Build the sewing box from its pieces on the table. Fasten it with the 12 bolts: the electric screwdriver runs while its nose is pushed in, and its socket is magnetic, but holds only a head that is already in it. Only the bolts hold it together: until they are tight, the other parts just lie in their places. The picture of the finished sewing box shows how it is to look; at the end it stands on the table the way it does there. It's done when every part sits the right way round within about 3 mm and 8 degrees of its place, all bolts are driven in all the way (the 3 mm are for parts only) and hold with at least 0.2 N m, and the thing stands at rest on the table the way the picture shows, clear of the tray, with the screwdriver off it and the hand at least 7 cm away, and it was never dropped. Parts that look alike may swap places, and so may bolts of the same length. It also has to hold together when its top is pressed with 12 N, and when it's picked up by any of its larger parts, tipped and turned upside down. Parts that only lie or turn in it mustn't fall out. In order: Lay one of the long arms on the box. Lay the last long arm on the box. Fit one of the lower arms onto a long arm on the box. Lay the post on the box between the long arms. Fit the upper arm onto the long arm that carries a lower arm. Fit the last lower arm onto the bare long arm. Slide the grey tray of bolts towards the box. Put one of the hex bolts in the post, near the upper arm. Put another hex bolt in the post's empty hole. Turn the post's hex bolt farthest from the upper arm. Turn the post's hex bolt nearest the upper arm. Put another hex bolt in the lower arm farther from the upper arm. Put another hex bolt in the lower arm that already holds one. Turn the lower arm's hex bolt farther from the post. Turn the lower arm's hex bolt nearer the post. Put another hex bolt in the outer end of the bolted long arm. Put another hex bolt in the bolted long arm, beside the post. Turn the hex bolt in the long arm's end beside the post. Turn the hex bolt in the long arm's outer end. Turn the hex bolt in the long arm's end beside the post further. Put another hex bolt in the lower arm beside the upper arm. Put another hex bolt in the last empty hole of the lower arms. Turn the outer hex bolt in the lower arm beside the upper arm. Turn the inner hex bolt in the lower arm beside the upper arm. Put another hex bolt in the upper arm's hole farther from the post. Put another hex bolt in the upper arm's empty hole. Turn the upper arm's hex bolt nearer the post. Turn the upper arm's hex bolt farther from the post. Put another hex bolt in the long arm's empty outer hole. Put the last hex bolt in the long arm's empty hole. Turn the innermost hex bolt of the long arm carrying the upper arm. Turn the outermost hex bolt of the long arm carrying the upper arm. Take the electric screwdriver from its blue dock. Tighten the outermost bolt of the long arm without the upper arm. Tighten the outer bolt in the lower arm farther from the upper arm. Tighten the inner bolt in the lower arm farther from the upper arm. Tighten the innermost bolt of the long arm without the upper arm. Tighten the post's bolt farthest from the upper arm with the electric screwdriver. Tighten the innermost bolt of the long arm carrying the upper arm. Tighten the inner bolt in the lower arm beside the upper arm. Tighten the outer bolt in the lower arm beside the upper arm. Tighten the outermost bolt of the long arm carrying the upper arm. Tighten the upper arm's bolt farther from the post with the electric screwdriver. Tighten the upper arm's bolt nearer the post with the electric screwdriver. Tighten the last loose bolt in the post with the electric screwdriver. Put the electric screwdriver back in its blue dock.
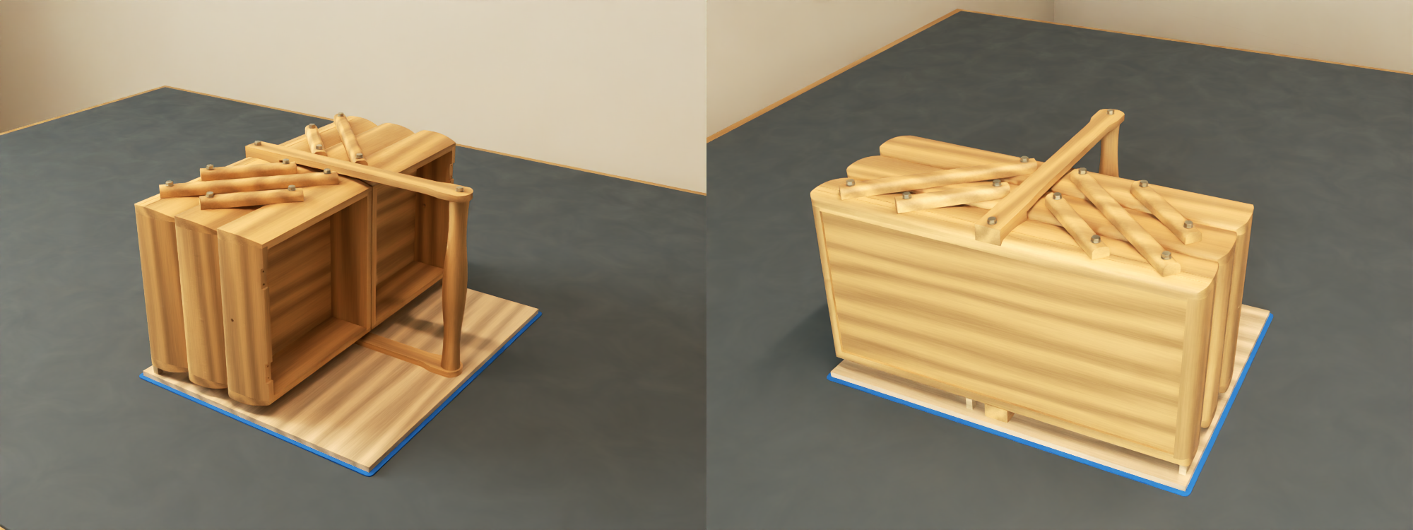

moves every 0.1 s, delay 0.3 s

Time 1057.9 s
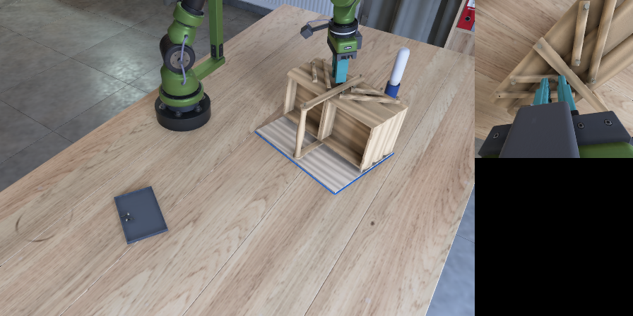C544 R569647482508600501510500400020e492568507

hold
hold
hold
hold
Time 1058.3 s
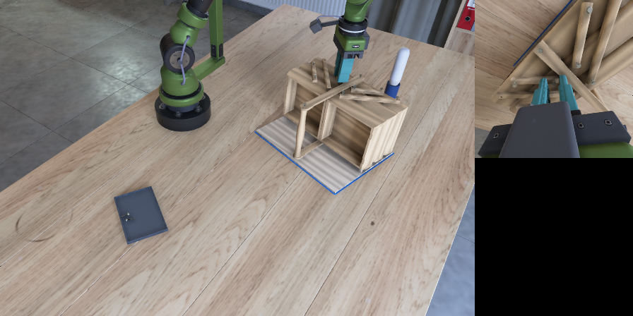C544 R569647482499600500510500400020e498572508

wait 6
R500500500500499500500
R500500500500484500500
R500500499500464500500
R500500499500453500500
R500500500500451500500
R500500500500451500500
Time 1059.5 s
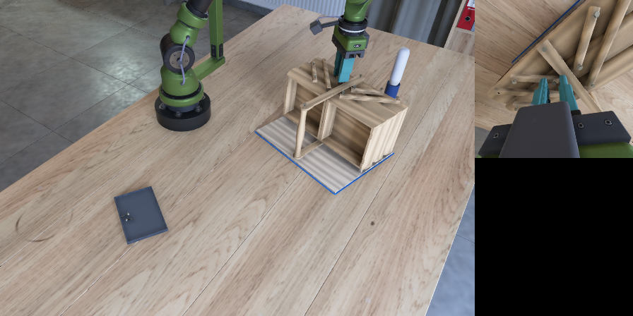C544 R569647482500600500526500403020e498571507

R500500500500451500500
R500501500500451500500
R500501500500451500500
R500500500500450500500e499499496
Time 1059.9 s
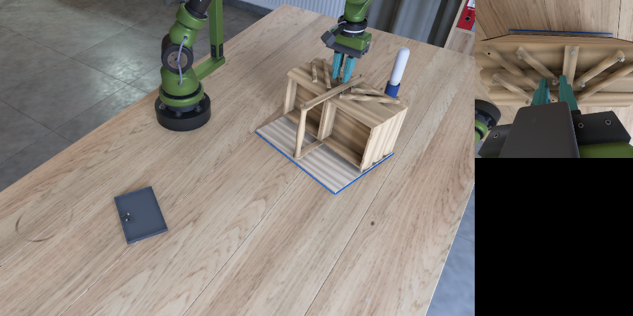C544 R569647482500600500583500445020e497571503

R500499500500452500500
R500499500500467500500
R500500500500486500500
hold
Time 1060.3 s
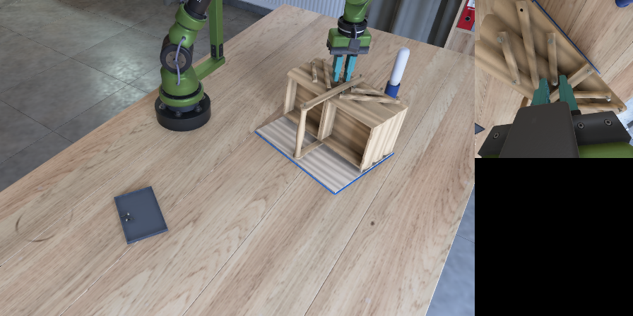C544 R569647482500600500599500515020e496570500

hold
hold
hold
hold
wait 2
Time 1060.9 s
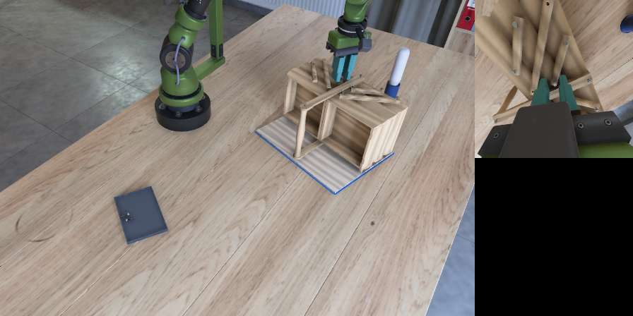C544 R569647482500600500594500535020e496570499

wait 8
R500500500500500500480
hold
hold
hold
hold
hold
hold
hold
R500500499500510500500
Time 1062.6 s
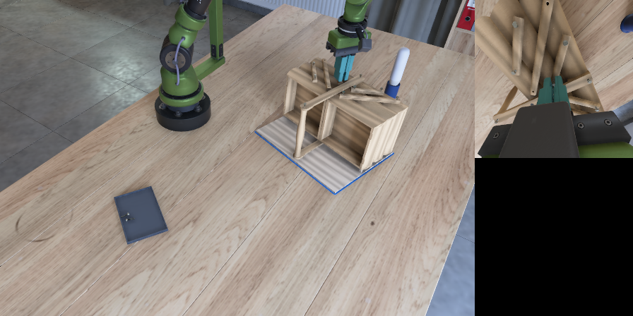C544 R569647482500600500594500535006e496570499

R500501499500530500500
R500501500500546500500
R500501500499552500500
R500501500499553500500
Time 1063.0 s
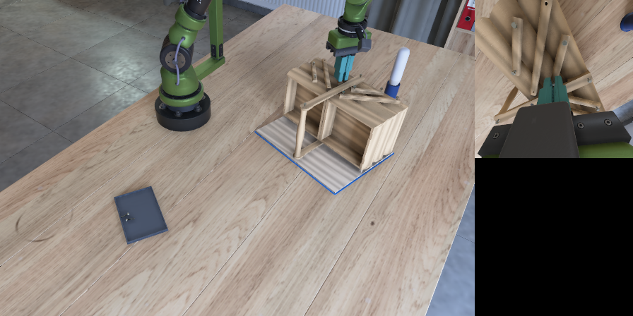C544 R569647482500600500596500529006e496570499

R500501499500552500500e503502510
R500501499500552500500
R500501499500553500500
R500501499500553500500
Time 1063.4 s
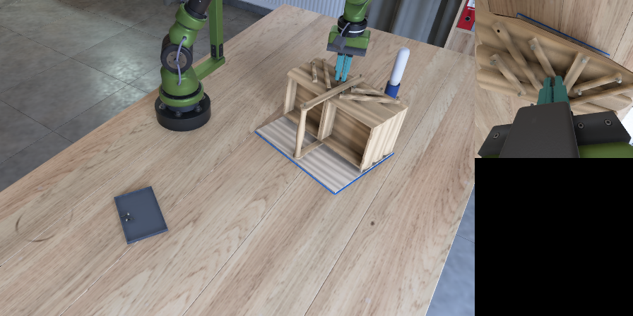C544 R569647482500600500591500459006e496570502

R500501500500553500500
R500501500499553500500
R500502500500553500500e504504512
R501501500500552500500e503503508
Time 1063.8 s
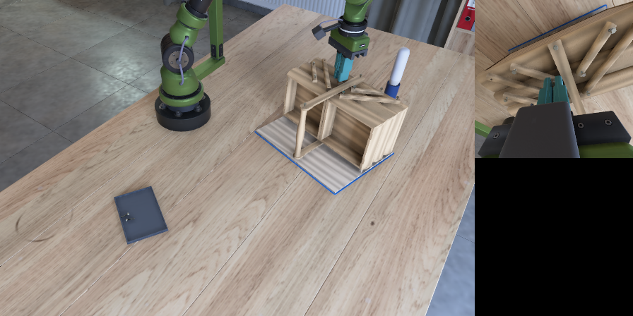C544 R569647482500600501536501407006e498571506

R501501500500552500500
R501501500500553499500e500500500
R501501500500553499500e499499498
R501501500500552499500e499499498
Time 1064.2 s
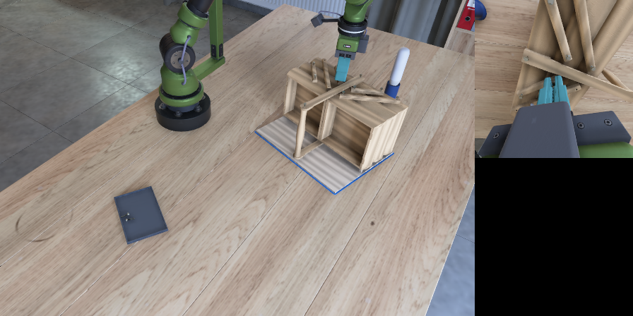C544 R569647482499600500461500408006e499572509

R501501499500552500500e500500499
R501501499500553500500e500500498
R501501499499553500500
R500501499499553499500e499499500
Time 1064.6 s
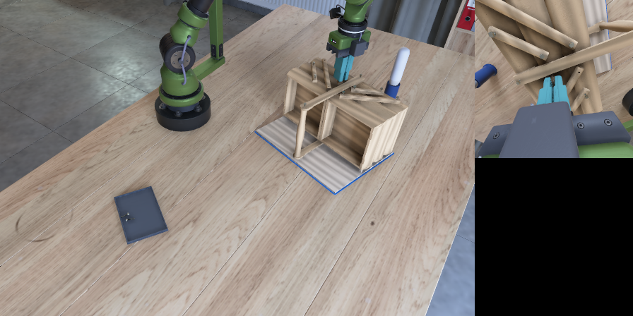C544 R569647482499600501407500462006e499572509

R500501499499552499500
R500501499500552500500e499499499
R500501499500553500500e500500497
R500501499500553500500
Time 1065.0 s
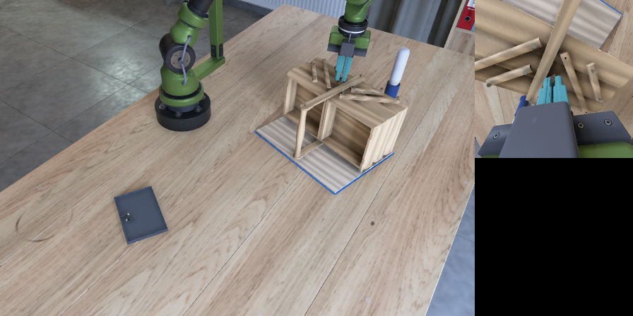C544 R569647482500600501408499538006e499572510

R500501499500553500500e500500500
R500501500500553500500
R500501500500553500500e499500500
R500501500500543500515
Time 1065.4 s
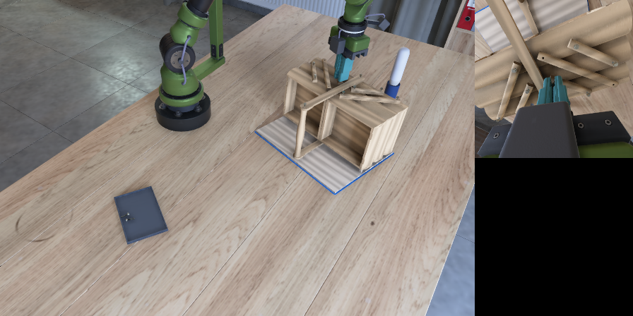C544 R570647482500600501461499592006e499572510

R500501500500522500514
hold
hold
hold
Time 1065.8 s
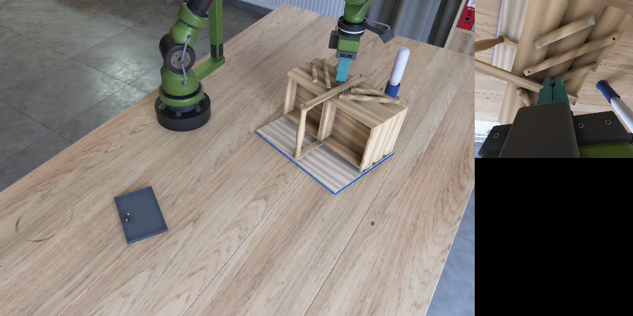C544 R570647482501600501532499595006e499572510

R500500501500500500500
R500499501500490500500
R500499500500470500500
R500499499500454500500
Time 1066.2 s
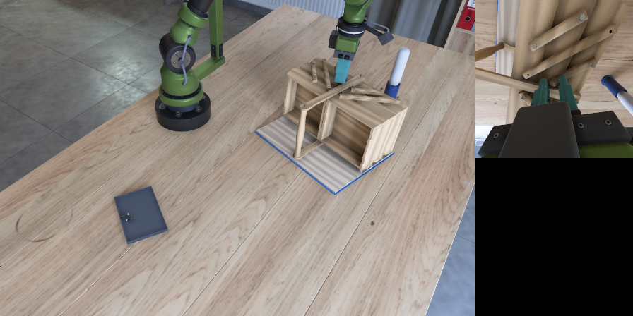C544 R570647482500600501537499593020e499572510

R500499500500448500500
R500500500499447500500
R500500500500447500500
R500500500500448500500
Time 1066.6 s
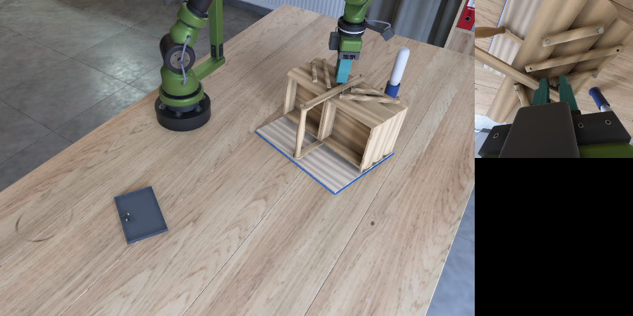C544 R569647482500600501500499600020e498572508

R500500500500448500500
R500500501500447500500
R500500500500447500500
R500500500500447500500
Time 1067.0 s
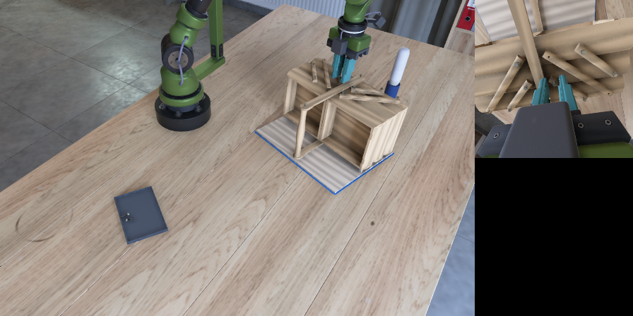C544 R569647482500600500430500571020e497571504

R500500500500448500500
R500500500500448500500
R500500500500447500500
R500500500499447500500
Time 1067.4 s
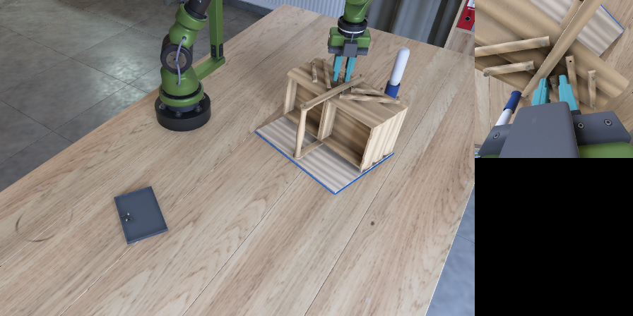C544 R569647482500600501400500501020e496570501

R500499500499448500500
R500500500500448501500
R500500500500447501500
R500500500500447500500
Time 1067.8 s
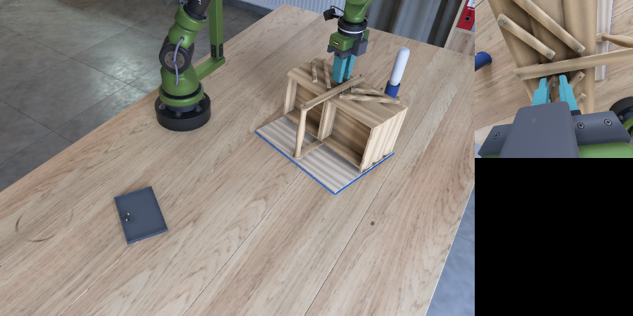C544 R569647482500600500428500431020e496570498

R500500500500447500500
R500500500500447500500
R500500500500448500500
R500500499500448500500
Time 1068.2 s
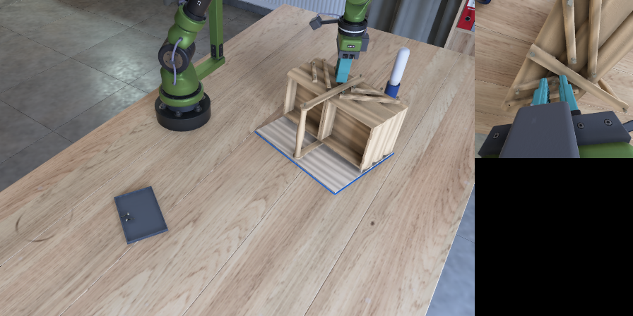C544 R569647482500600500497500400020e495570495

R500500499500447500500
R500500500500447500500
R500500500499448500500
R500500500499448500500
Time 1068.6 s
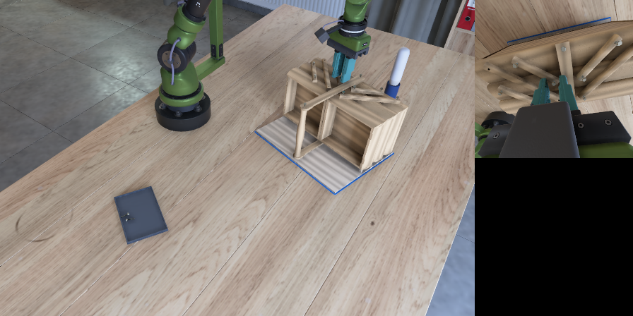C544 R569647482500600500568500427020e495570492

R500500500500447500500
R500500500500457500500
R500500500500477500500
hold
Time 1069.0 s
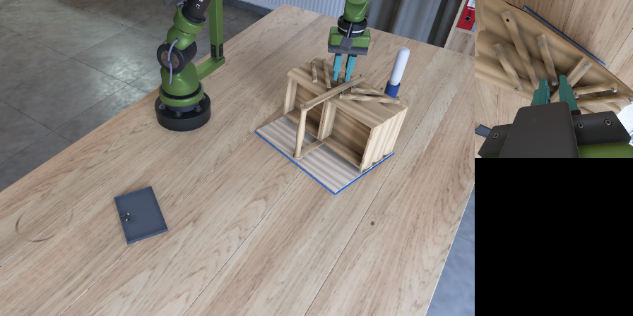C544 R569647482500600500600500495020e494570489

hold
hold
hold
hold
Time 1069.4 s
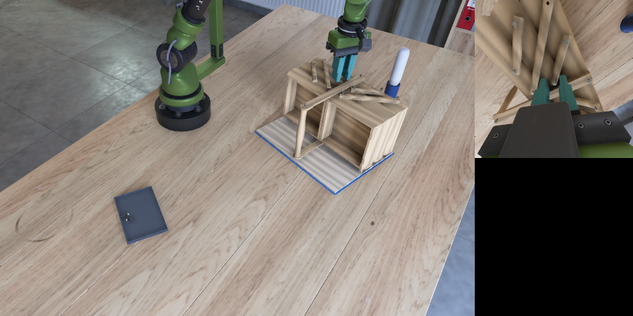C544 R569647482500600500594500535020e494570488

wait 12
R500500500500500500480
hold
hold
hold
hold
hold
R500500501500502500500
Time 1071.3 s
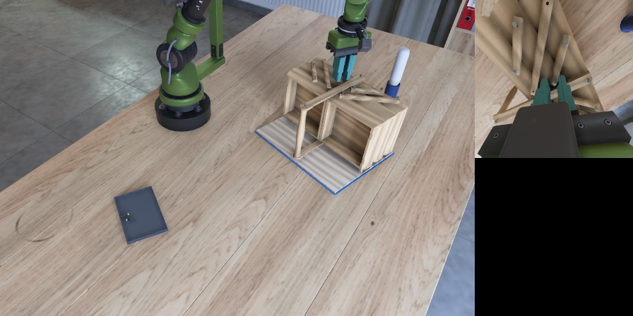C544 R569647482500600500594500535009e494570488

R500501501500518500500
R500501501500539500500
R500501501500552500500
R501502501500555500500
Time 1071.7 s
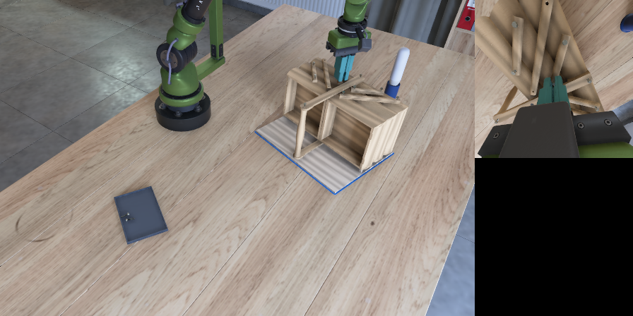C544 R569647482500600500594500533006e494570488

R501502501501555500500
R501502501501556499500
R500501501500556499500
R500501501500555500500
